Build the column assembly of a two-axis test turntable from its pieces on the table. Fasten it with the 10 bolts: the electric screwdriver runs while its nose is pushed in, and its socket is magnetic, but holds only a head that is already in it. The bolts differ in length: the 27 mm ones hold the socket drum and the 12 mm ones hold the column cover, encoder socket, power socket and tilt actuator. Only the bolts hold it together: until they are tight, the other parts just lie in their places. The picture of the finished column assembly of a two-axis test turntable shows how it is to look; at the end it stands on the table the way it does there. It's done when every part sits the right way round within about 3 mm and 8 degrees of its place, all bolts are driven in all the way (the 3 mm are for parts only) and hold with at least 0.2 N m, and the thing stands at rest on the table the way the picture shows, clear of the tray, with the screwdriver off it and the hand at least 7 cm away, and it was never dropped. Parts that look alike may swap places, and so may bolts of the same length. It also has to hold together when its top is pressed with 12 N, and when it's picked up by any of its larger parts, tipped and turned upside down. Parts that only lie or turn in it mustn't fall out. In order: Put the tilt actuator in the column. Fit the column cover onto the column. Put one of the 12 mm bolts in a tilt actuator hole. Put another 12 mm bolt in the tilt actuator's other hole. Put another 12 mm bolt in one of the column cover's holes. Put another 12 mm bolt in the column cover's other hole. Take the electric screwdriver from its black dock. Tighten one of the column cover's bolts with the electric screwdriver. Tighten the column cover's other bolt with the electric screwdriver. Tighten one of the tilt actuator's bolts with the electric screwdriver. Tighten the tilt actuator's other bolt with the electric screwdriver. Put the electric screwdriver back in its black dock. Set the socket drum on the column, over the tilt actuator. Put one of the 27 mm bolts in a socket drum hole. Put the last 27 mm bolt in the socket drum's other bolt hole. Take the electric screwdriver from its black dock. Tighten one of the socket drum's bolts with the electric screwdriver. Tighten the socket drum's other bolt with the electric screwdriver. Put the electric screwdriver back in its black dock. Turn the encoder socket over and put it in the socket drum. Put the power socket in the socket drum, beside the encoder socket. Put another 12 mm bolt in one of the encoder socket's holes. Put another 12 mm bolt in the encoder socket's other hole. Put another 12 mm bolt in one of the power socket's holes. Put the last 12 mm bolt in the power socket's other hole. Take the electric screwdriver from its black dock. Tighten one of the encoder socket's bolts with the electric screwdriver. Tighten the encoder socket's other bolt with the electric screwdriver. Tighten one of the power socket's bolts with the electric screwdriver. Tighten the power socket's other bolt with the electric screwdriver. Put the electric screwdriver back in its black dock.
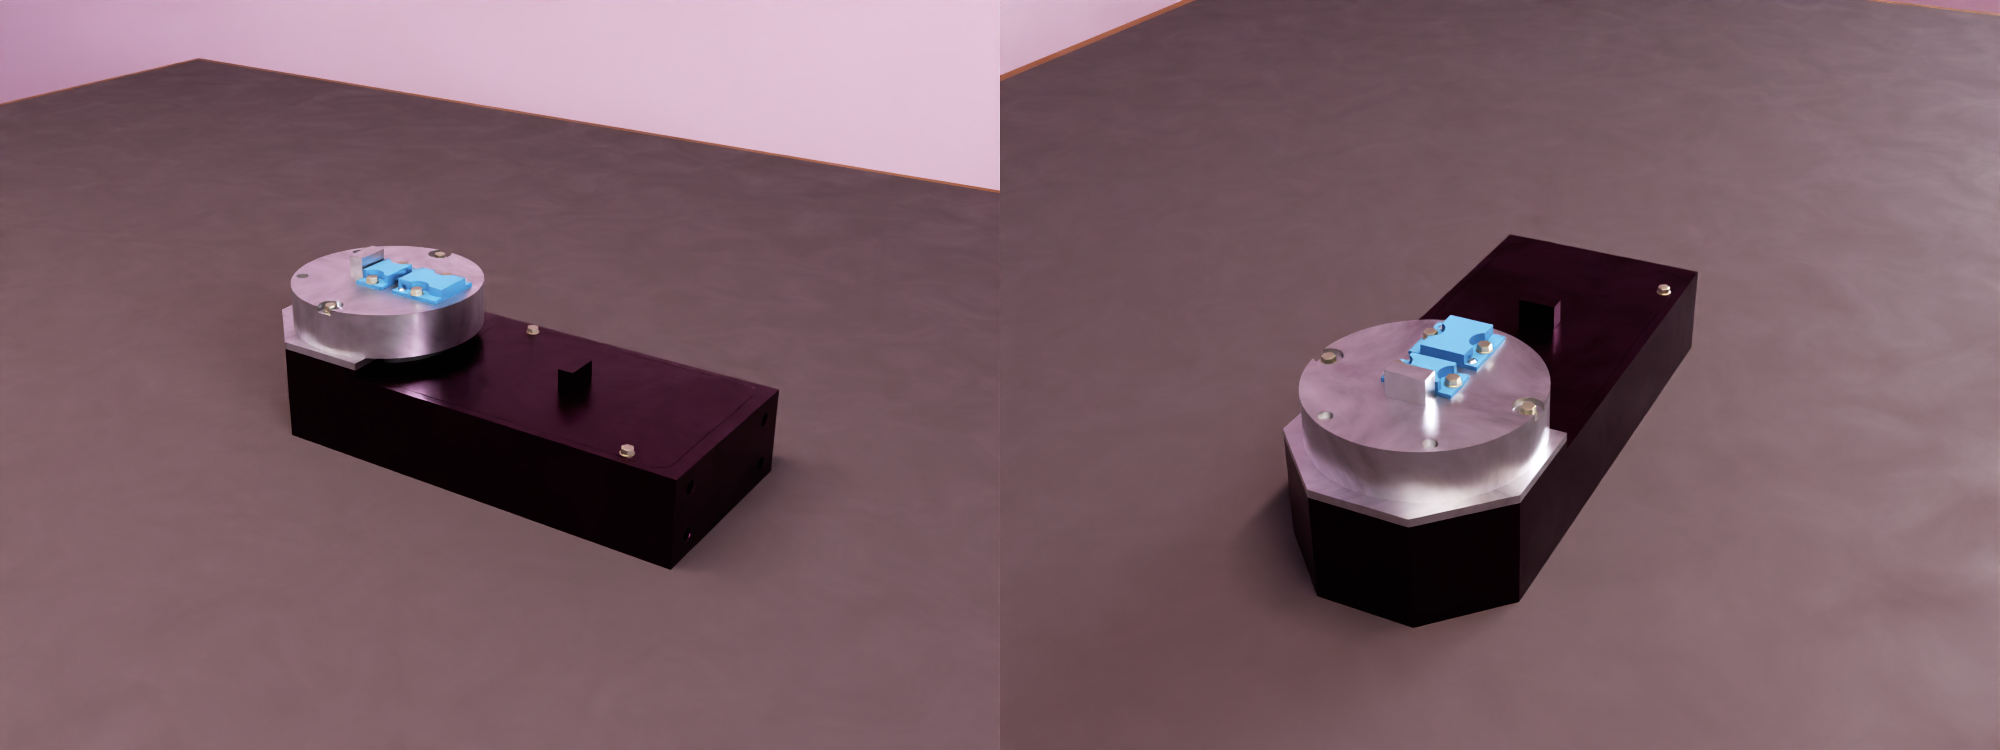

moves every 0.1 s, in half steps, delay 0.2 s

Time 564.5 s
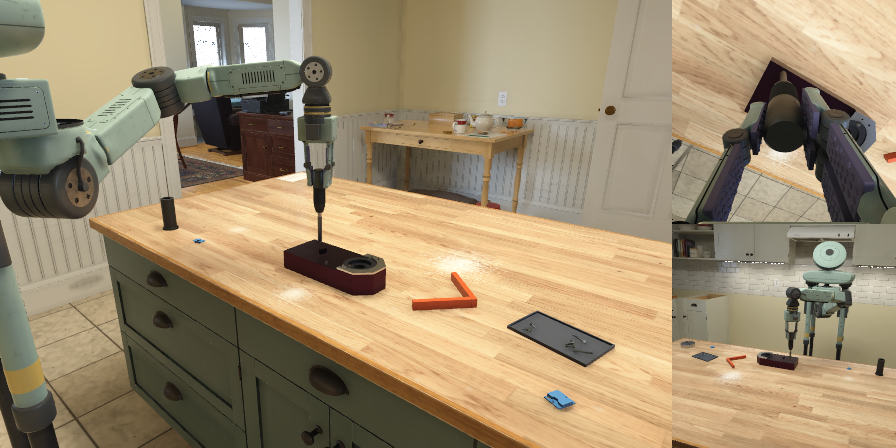C519 R490562522500600500597500478030e400511521

hold
R498508501
hold
hold
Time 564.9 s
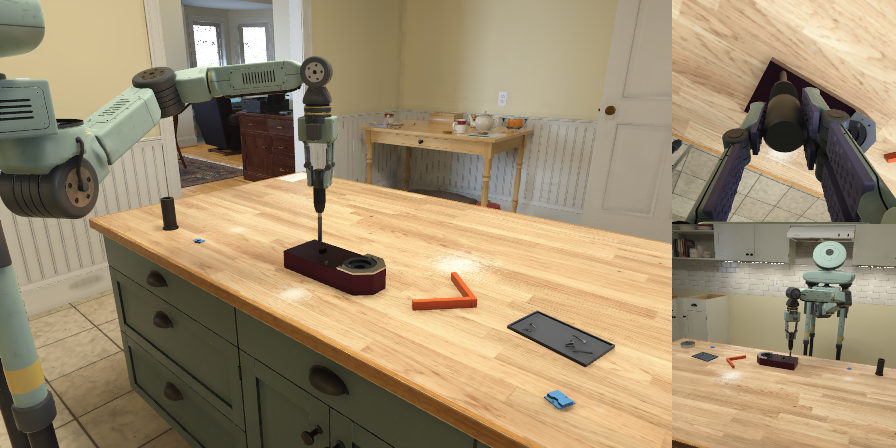C519 R490562522500600500597500478030e400511521

hold
R500508500
hold
R501508502
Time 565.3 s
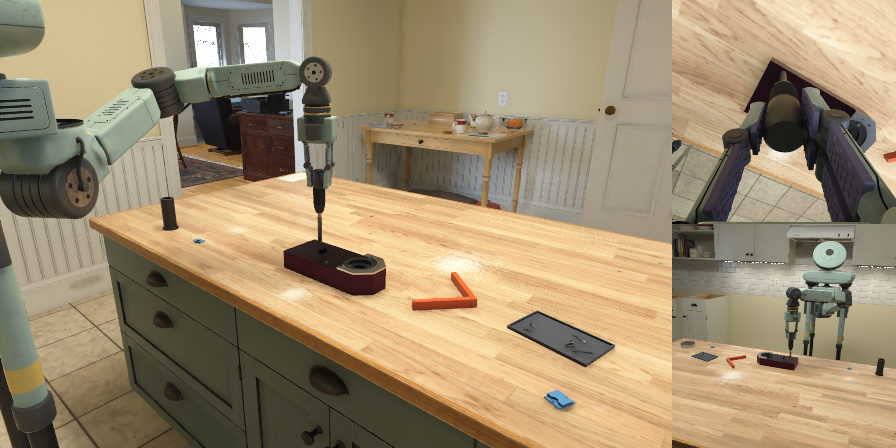C519 R490562522500600500597500478030e400511522

R501508502
hold
hold
hold
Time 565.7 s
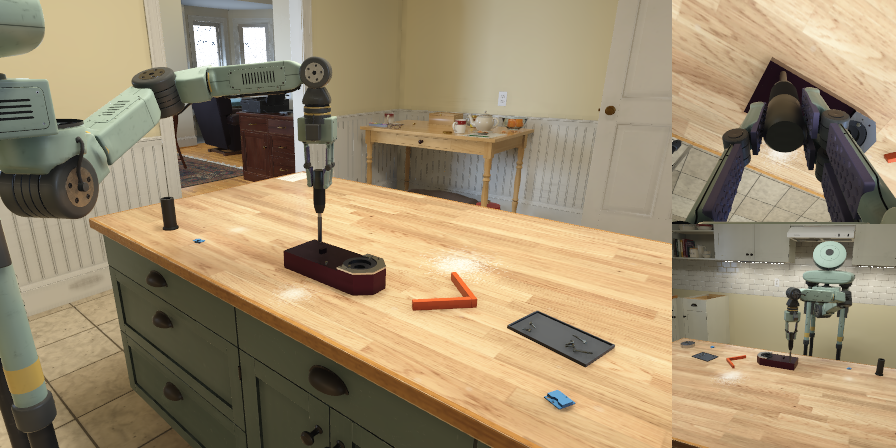C519 R490562522500600500597500478030e400511521

hold
R500508500
hold
hold
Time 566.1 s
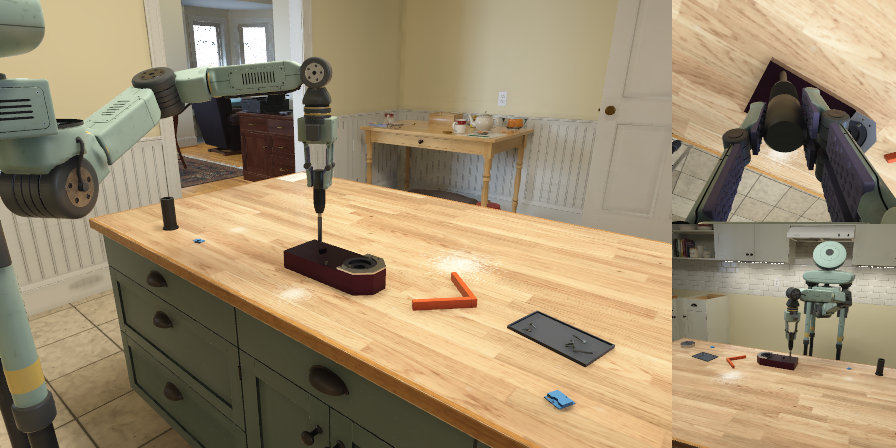C519 R490563522500600500597500478030e400511521

R500508500
hold
hold
hold
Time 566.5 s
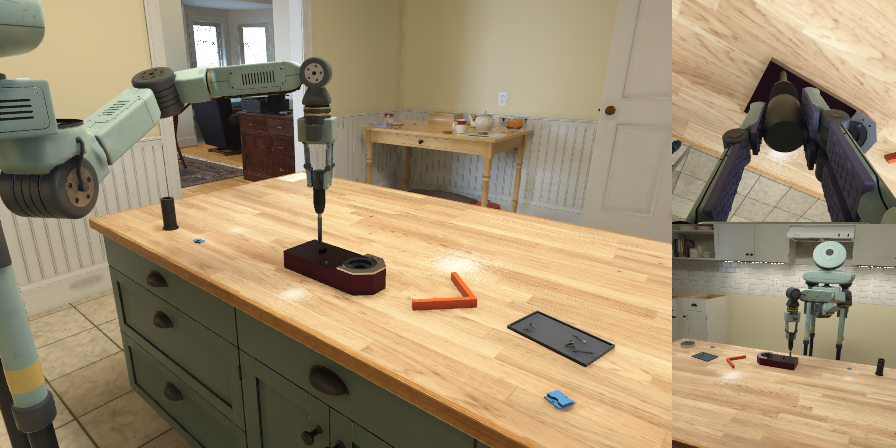C519 R490563522500600500597500478030e400511521

hold
hold
R498508501
hold
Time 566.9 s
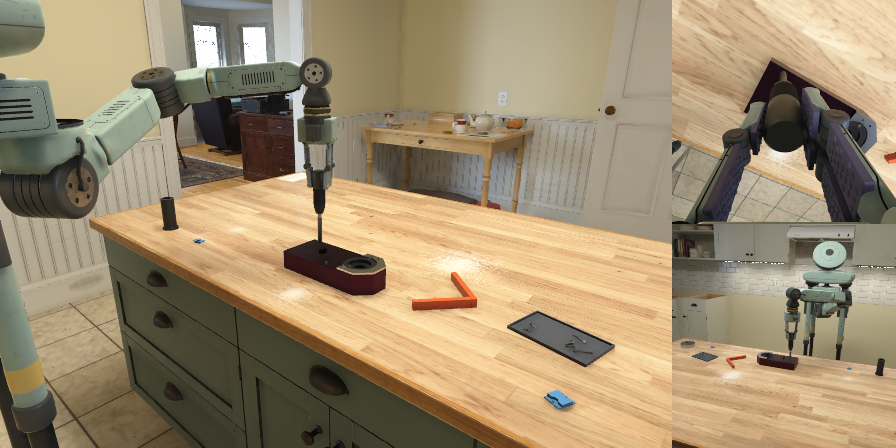C519 R490563522500600500597500477030e400511522

hold
R501508502
hold
R500508500
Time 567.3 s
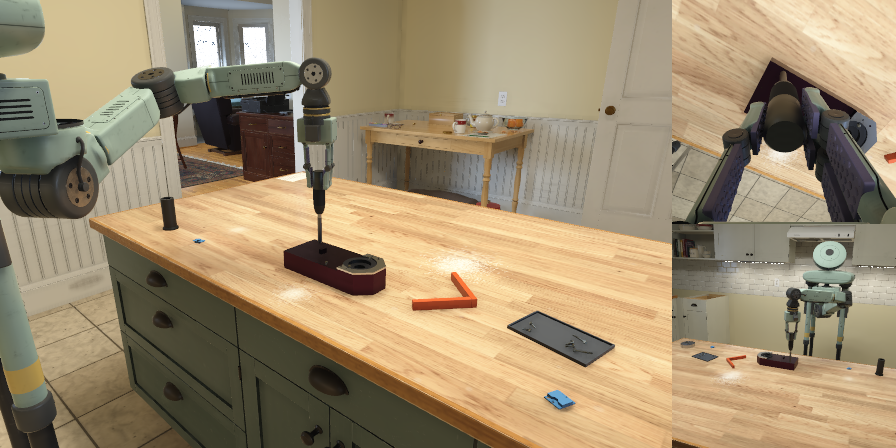C519 R490563522501600500597499477030e399512522

hold
hold
hold
hold
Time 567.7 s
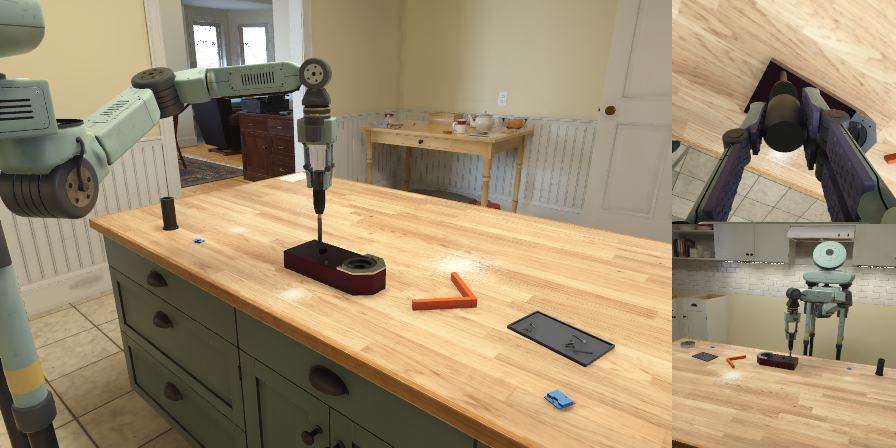C519 R490563522501600500597500478030e400512522

hold
hold
hold
hold
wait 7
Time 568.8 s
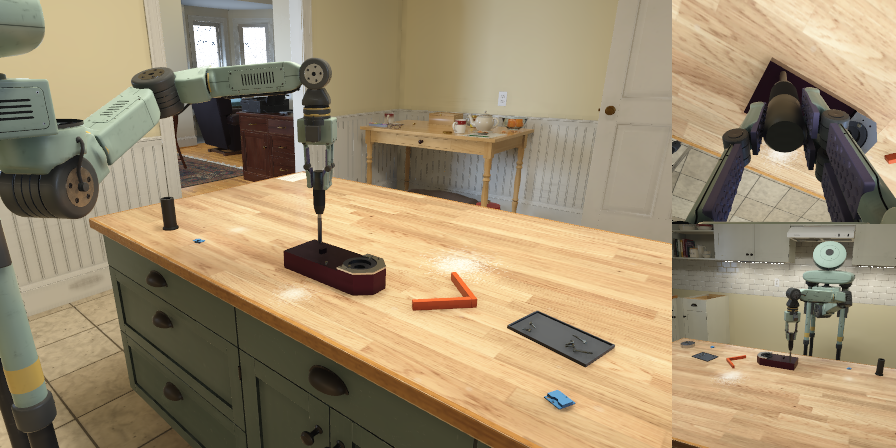C519 R490563522500600500597500477030e400512522

hold
hold
hold
hold
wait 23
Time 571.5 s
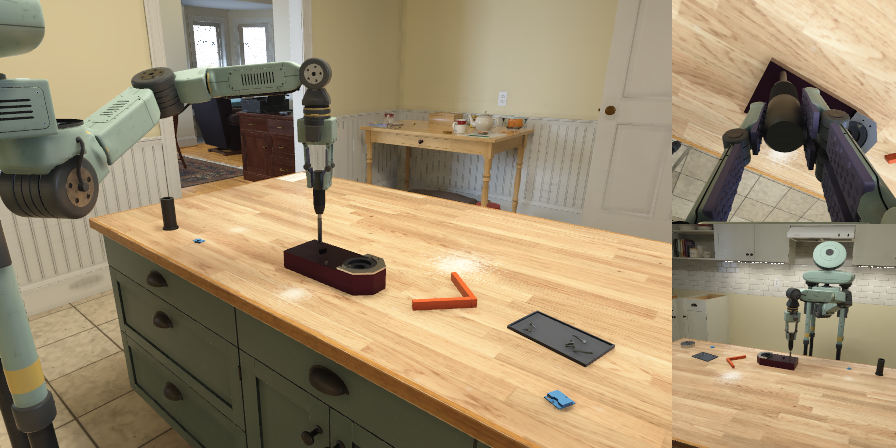C519 R490563522500600500597500477030e400512522

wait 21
R500502500
R500494500
R500488500
R500482500
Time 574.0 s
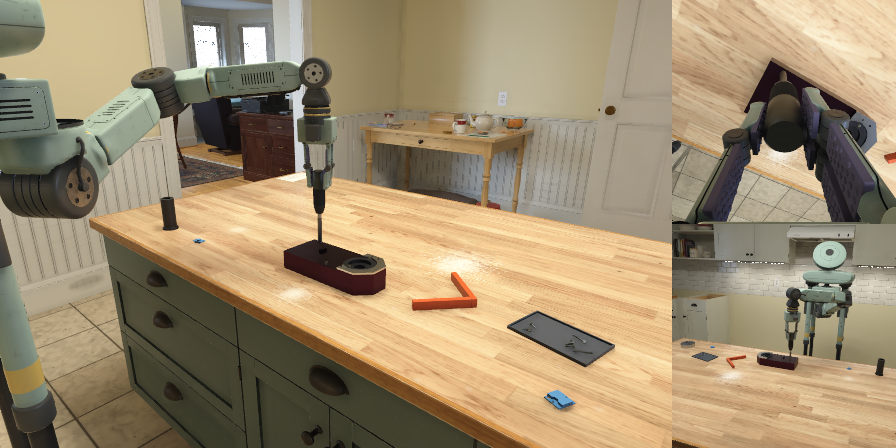C519 R490562522500600500597500477030e400511521

R499470496
R502468486
R506476465
R510484441
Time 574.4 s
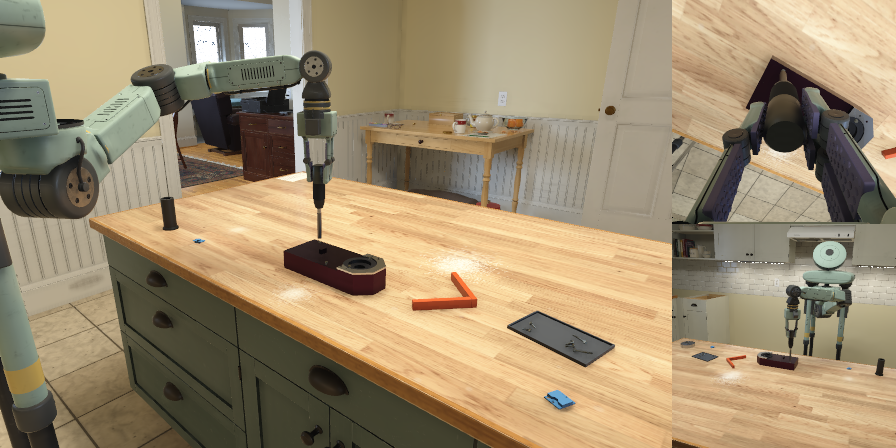C519 R490559522500600500597500478030e400510521

R511490420e520510500
R511494410
R510500406e523508497
R508500410
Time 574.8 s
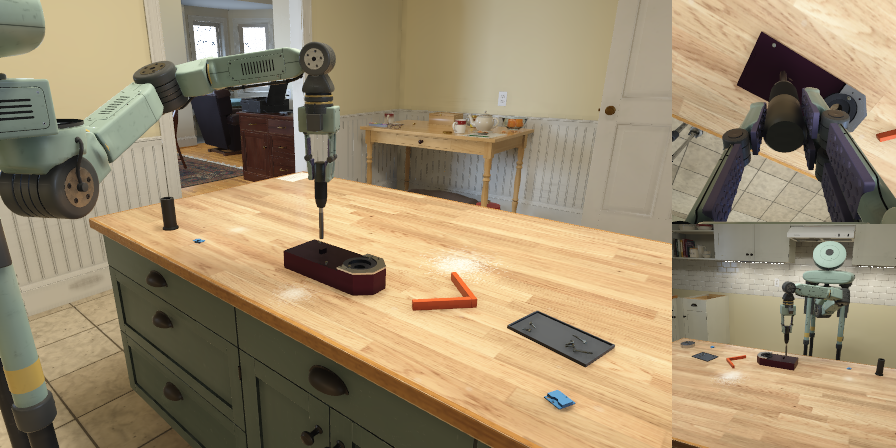C519 R492556506500600501597500477030e404509519

R506502421
R506504439
R505504458
R505504473499500498500
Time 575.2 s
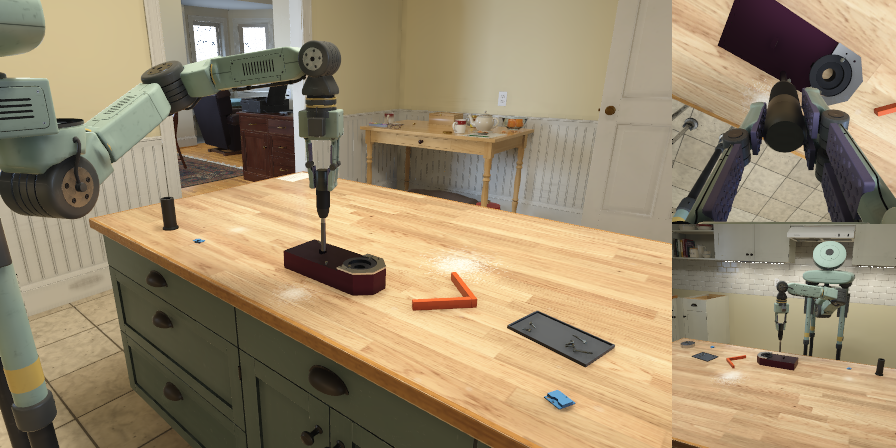C519 R494556489500600501597500477030e408508517

R504504486
R502504493
R499504498
hold
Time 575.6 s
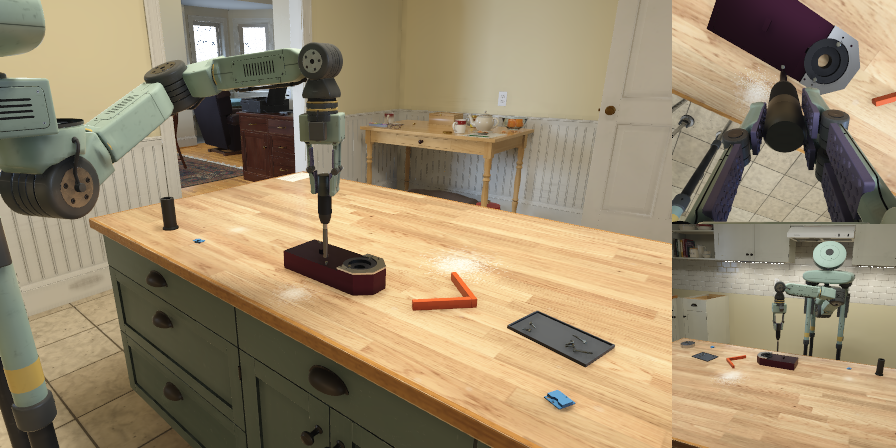C519 R494557486501600500597499478030e410508517

hold
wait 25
R502502503
R505504509
R503506510
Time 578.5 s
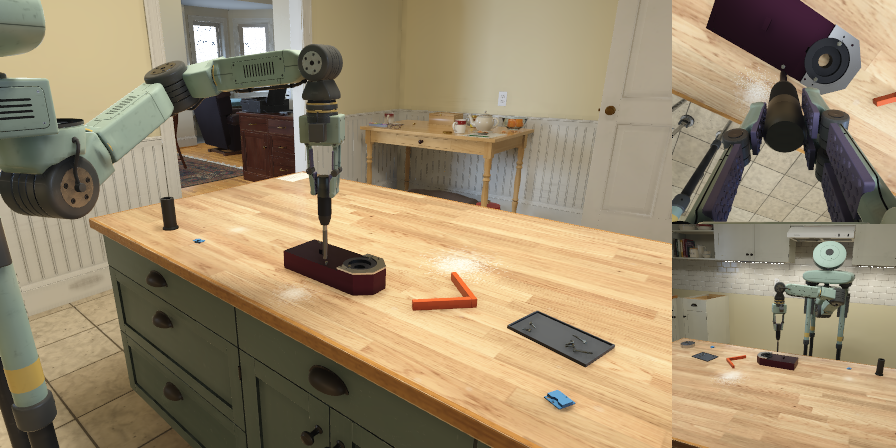C519 R494558486501600500597499477030e410508517

R500506510
R499506506
R500506503
R500506500
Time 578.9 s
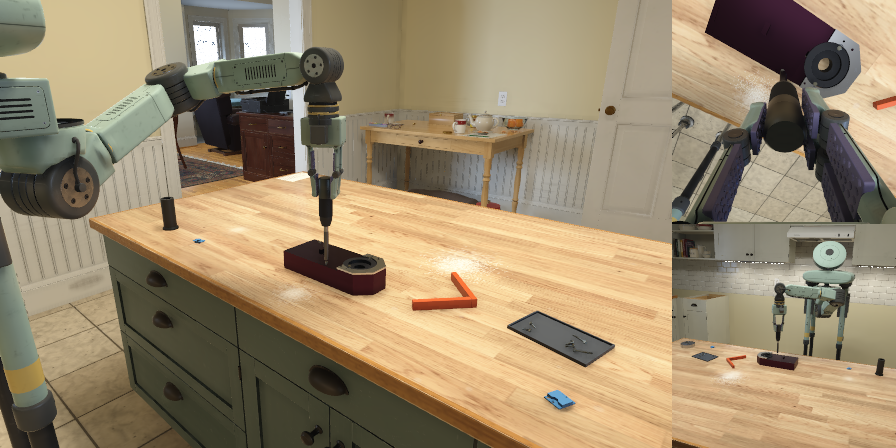C519 R495559488501600500597499478030e409509518

hold
R497500500
R497500500
R497500500
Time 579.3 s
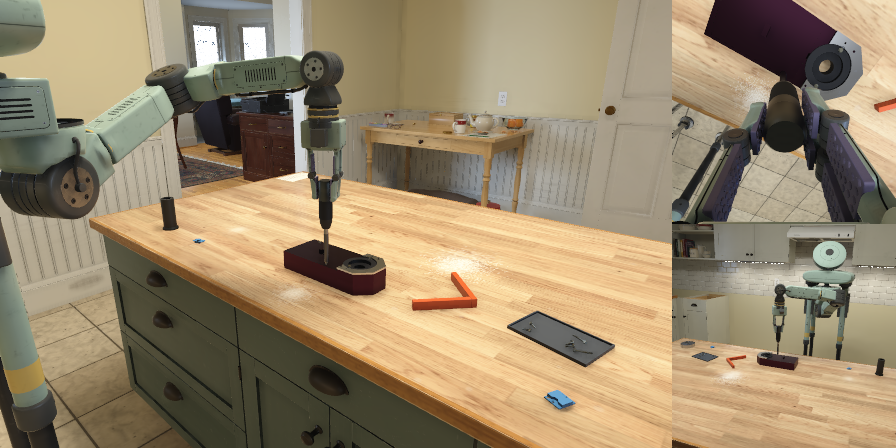C519 R495561488501600500597499477030e409510518

R497502500
R500504500
R501506502
R501508502
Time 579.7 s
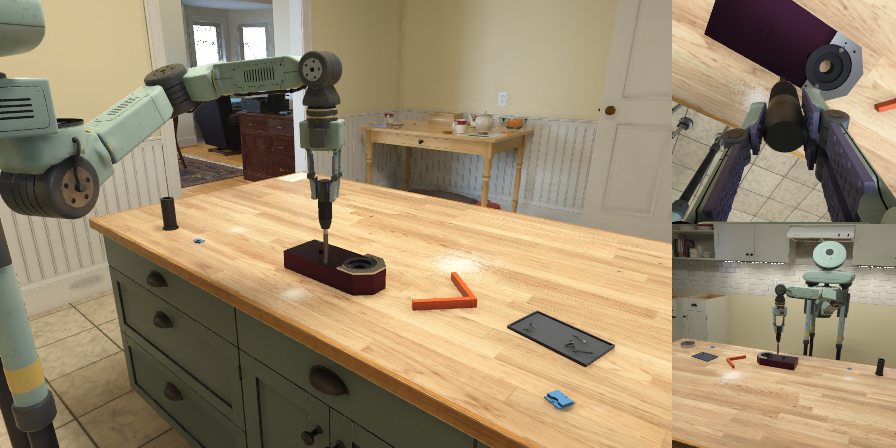C519 R494561488501600500597499477030e409510518

R501510502
R500510500
R500510500
R500510500
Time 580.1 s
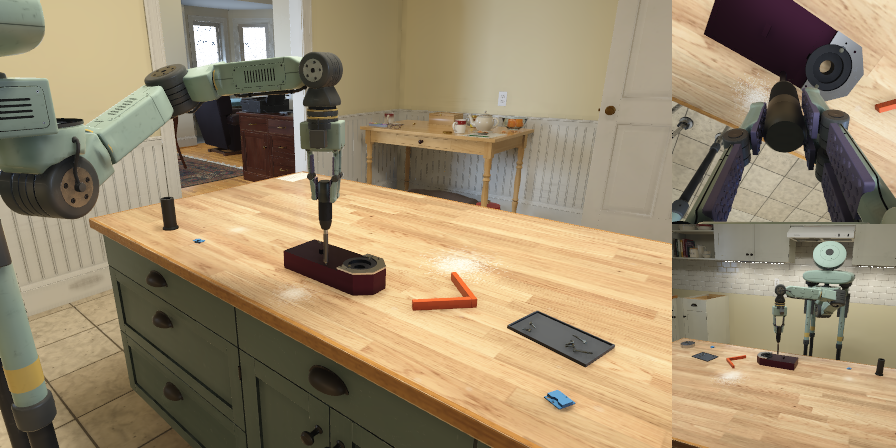C519 R494561488501600500597499477030e409510518

hold
hold
hold
hold
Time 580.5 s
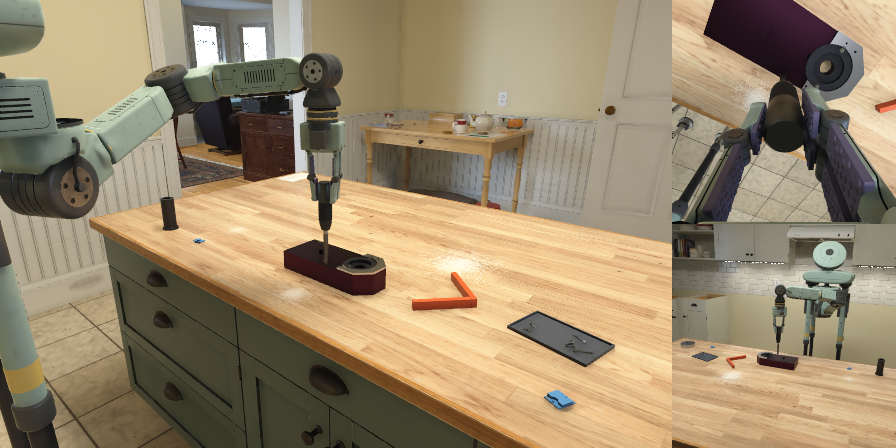C519 R494562488501600500597499477030e409510518

hold
hold
R500510500
hold
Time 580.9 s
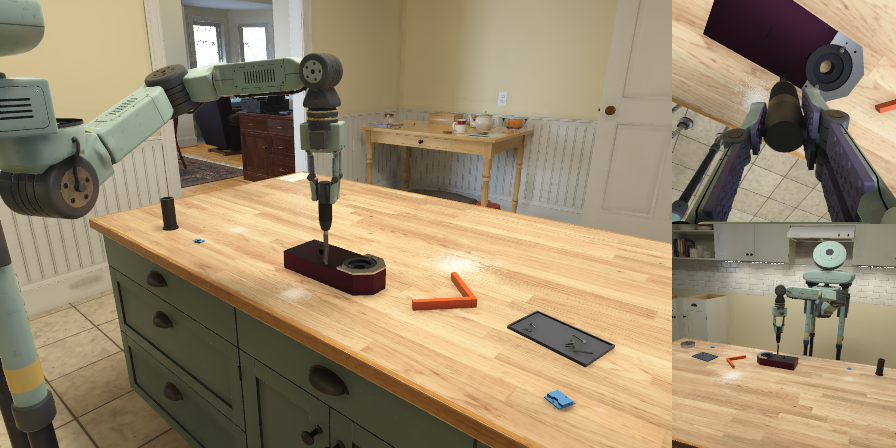C519 R494562488501600500597499477030e409510518

hold
hold
hold
R500508500
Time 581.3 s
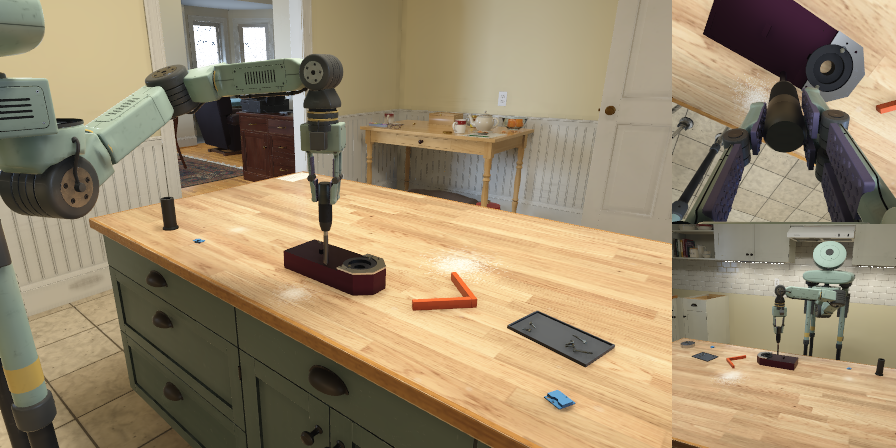C519 R494562488501600500597499477030e409510518

hold
hold
R500508500
hold
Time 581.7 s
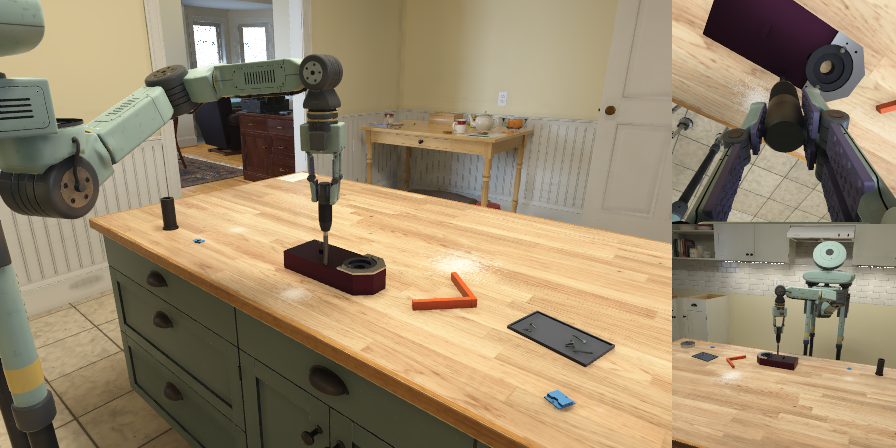C519 R494562488501600500597499477030e409510518

hold
hold
hold
hold
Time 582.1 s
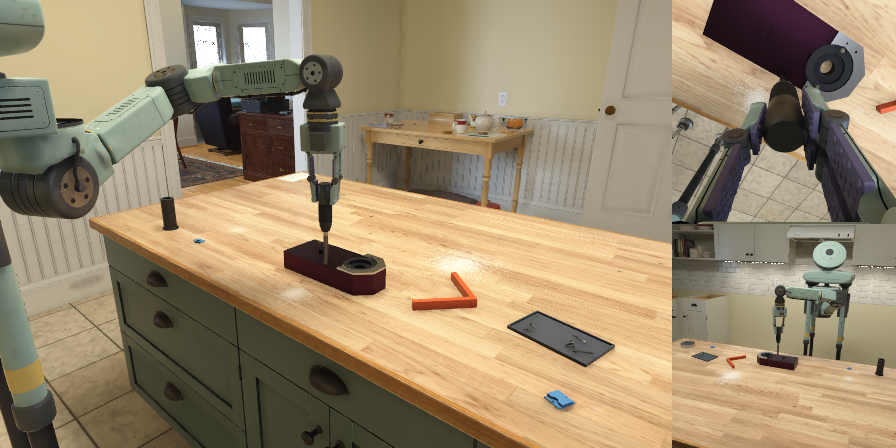C519 R494562488501600500597499477030e409510518

R501508502
hold
hold
hold
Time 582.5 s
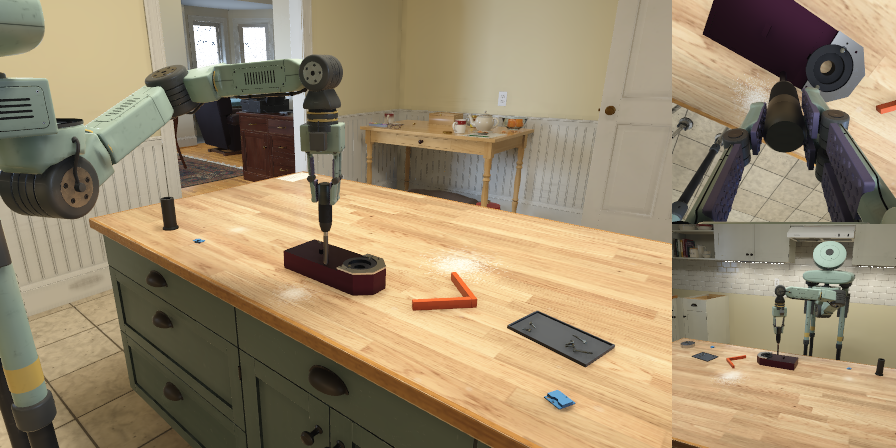C519 R494562488501600500597499477030e409510518

R500508500
hold
hold
hold
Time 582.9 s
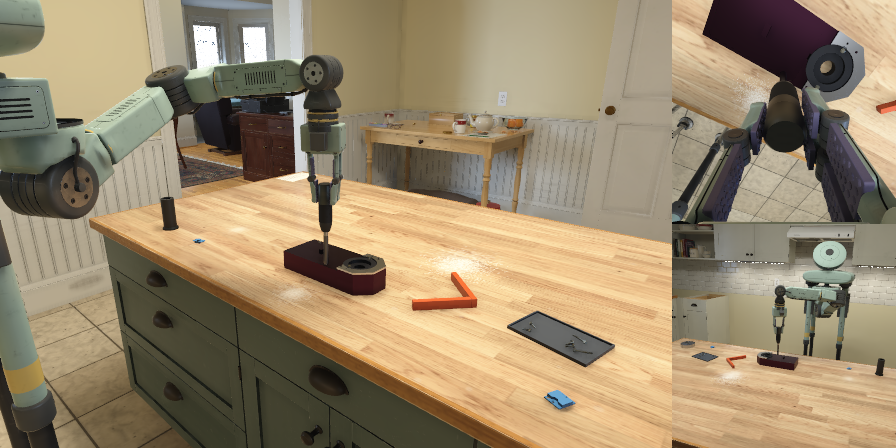C519 R494563488501600500597499477030e409511518

hold
hold
hold
hold
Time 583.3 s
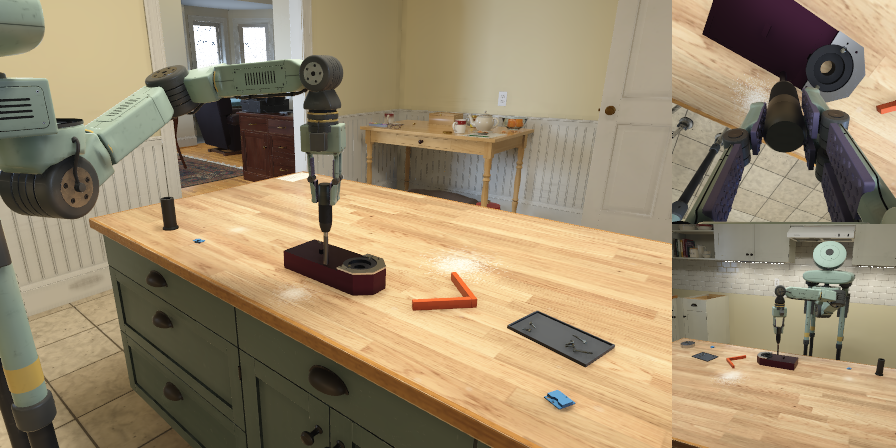C519 R494563488501600500597499477030e409511518

R500508500
hold
hold
hold
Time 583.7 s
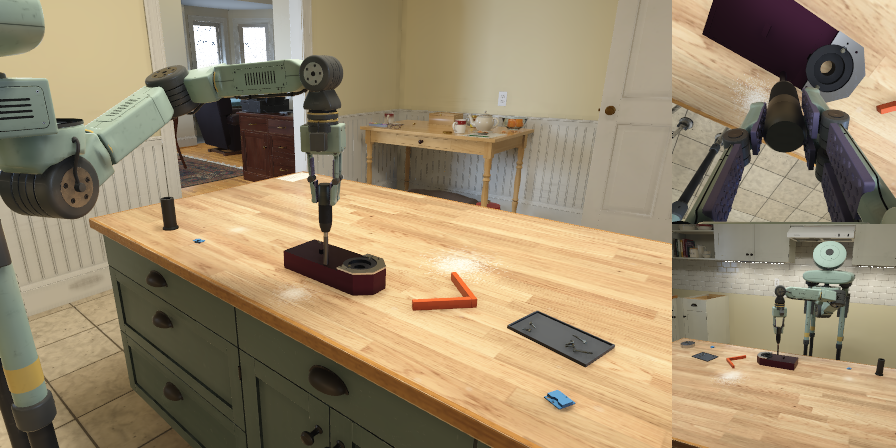C519 R494563488501600500597499477030e409511518

hold
hold
hold
R500508500
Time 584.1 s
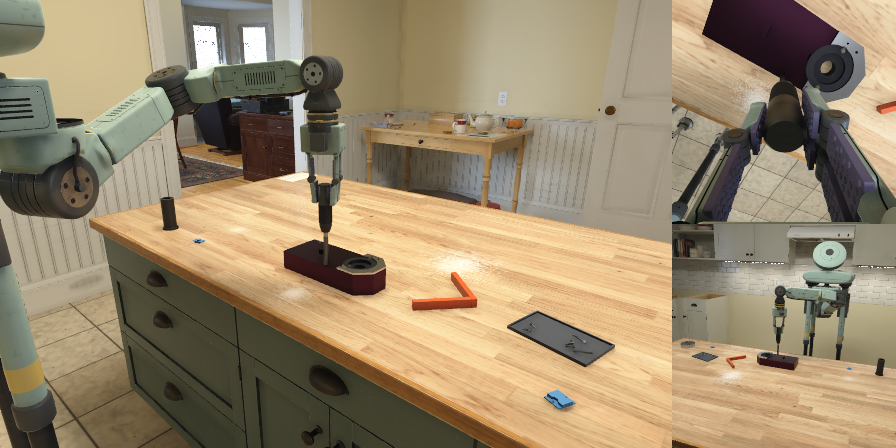C519 R494563488501600500597499477030e409511518

hold
hold
R501508502
hold
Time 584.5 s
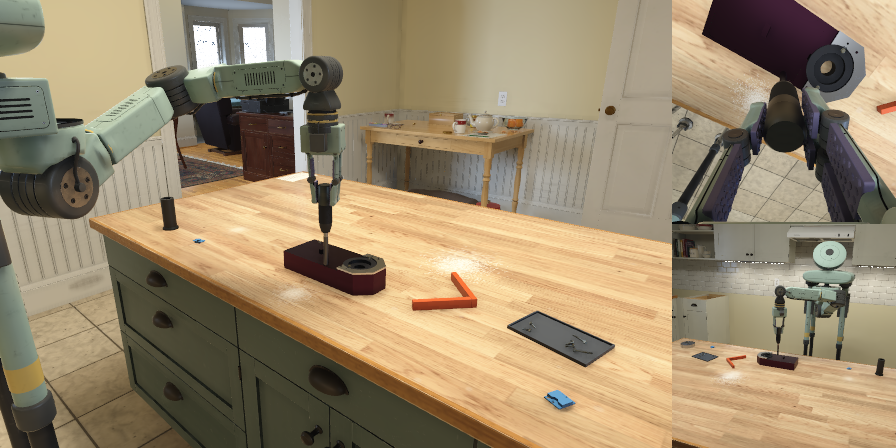C519 R494563488501600500597499477030e409511518

R500508500
hold
hold
hold
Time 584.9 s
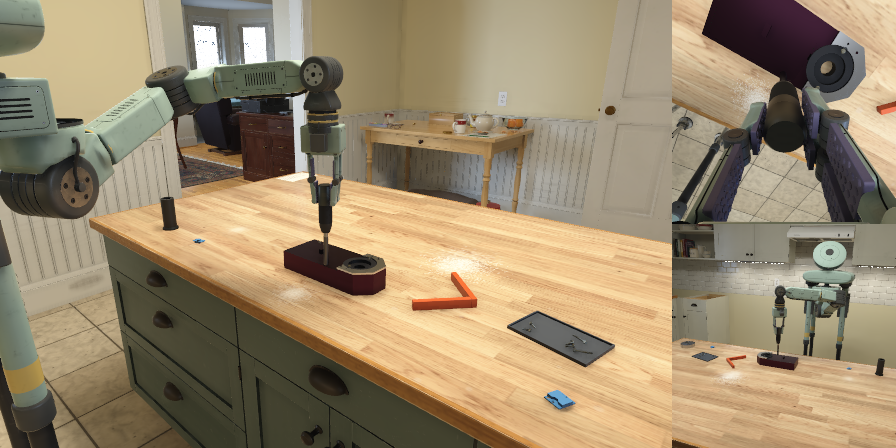C519 R494563488501600500597499478030e409511518

hold
hold
hold
hold
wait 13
